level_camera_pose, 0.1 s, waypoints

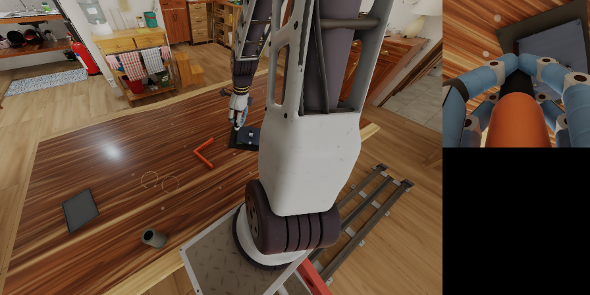R 74 440 522, 1 100 1, 48 -1 88, 0, tips 20 -4 145, 18 8 146, -18 7 146, -18 -6 146. Base. Head -34 50. Camera 1354, 0 77 64, 100 0 0
R519610380501600501548499588000t500500500i500500500m500500500r500500500 B500500500 E500500

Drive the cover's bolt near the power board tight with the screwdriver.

R519610380500600501548499588000t498508496i500483492m500484492r500519491 E503500
